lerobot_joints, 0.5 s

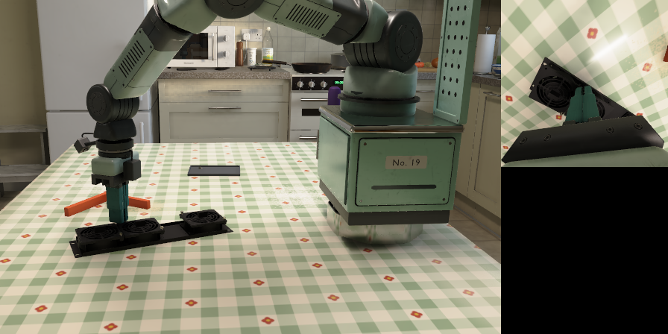R joints -32 70 -43 91 63 46 165, 523 13 42, 1 1 -100, -41 -91 -1, 5. Camera 362 1009 400, -10 -96 -25, -100 10 1
{"j1.pos": -32.5, "j2.pos": 69.9, "j3.pos": -42.6, "j4.pos": 91.2, "j5.pos": 63.3, "j6.pos": 45.8, "j7.pos": 165.1, "grip.pos": 5}

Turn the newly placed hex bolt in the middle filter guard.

{"j1.pos": -32.7, "j2.pos": 70.3, "j3.pos": -42.9, "j4.pos": 90.9, "j5.pos": 62.9, "j6.pos": 46.0, "j7.pos": 165.8, "grip.pos": 17}
